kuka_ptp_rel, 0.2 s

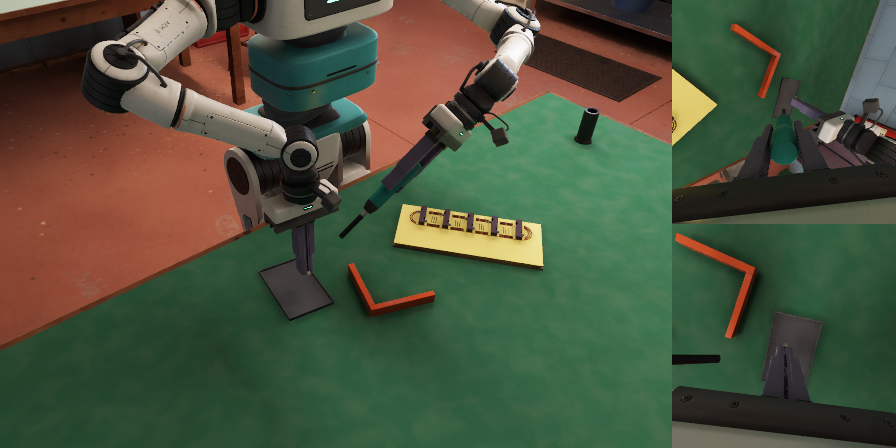R joints 87 62 -117 117 -108 64 67, 379 -287 62, 4 -1 -100, -12 -99 0, 2. L joints 68 19 -75 86 -77 65 -113, 420 -104 198, -24 -67 -70, 26 -74 61, 35. Torso joints 405. Base. Camera 1064 -785 854, -59 50 -63, 63 77 1

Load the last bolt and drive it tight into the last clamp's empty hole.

R: PTP_REL {A1 3.99, A2 1.96, A3 -4.31, A4 4.07, A5 -2.58, A6 -3.56, A7 -17.34}
R: GRIP(3.3)
L: PTP_REL {A1 0.54, A2 -1.59, A3 -0.32, A4 -0.05, A5 -0.62, A6 -0.50, A7 1.71}
L: GRIP(24.2)
SET_torso({t1 -4.3})
